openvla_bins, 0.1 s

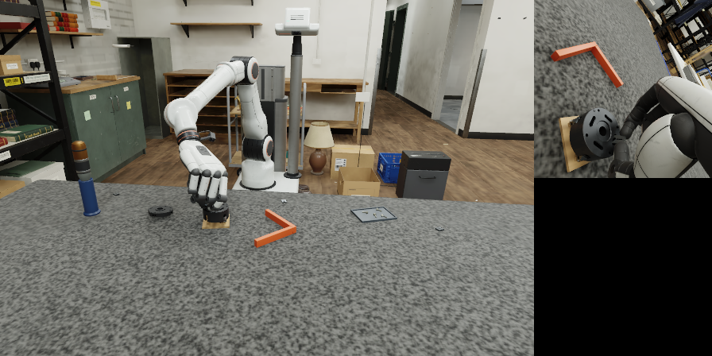R -172 91 956, -13 98 11, 74 18 -65, 0, tips 25 51 154, 26 80 156, 10 64 89, -14 61 79, -31 59 72. Base. Camera 487, 1 -93 -36

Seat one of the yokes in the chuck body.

128 128 128 122 126 133 0 128 128 128 128 128 128 128 128 128 128 128 128 128 128 128 128 128 128
